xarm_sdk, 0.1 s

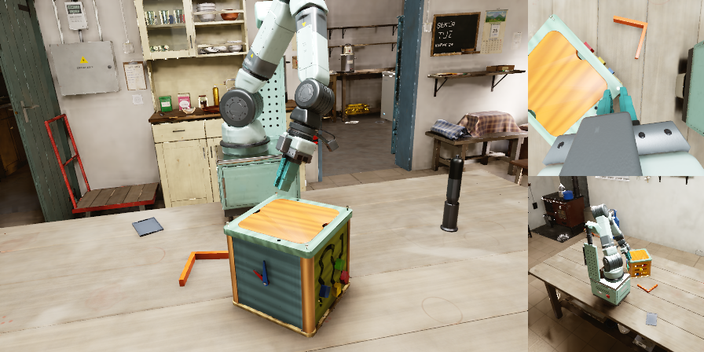R 314 24 224, 9 -42 -90, -98 -21 0, 16. Camera 1130 -139 536, -94 14 -33, 16 98 -6
arm.set_servo_cartesian([313.8, 23.6, 224.4, -179.7, -25.3, -77.8])
arm.set_gripper_position(146)

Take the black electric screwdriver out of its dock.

arm.set_servo_cartesian([328.4, 50.8, 240.6, -182.9, -22.9, -64.7])
arm.set_gripper_position(507)
